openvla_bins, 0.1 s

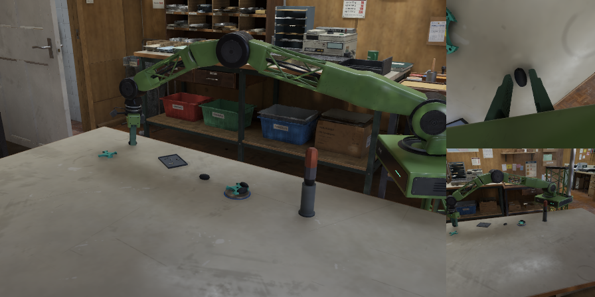R -382 -20 1734, -9 94 32, -27 -34 90, 32. Base. Camera 599, 0 -94 -35

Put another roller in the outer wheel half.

128 128 128 128 128 128 31 128 128 128
